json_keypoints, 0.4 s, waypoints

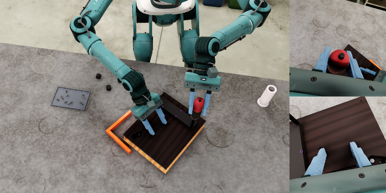R 652 -137 826, 49 39 -78, 63 -78 0, 56. L 697 -18 1001, 74 -19 -65, -26 -97 -1, 34. Base. Camera 1154 -239 1830, -54 6 -84, 10 100 0
{"right": {"points": [593.1, -183.6, 919.3, 627.9, -107.0, 825.7, 675.4, -166.0, 825.8]}, "left": {"points": [609.2, 4.6, 1078.8, 690.5, -44.2, 1000.6, 704.4, 7.6, 1001.1]}, "base": [0.0, 0.0, 0.000]}

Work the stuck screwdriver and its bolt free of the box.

{"right": {"points": [593.8, -183.5, 903.1, 625.6, -108.7, 807.0, 673.6, -167.7, 807.0]}, "left": {"points": [616.0, 4.7, 1077.1, 699.9, -30.7, 997.5, 707.9, -1.4, 998.6]}, "base": [0.0, -0.1, 0.000]}
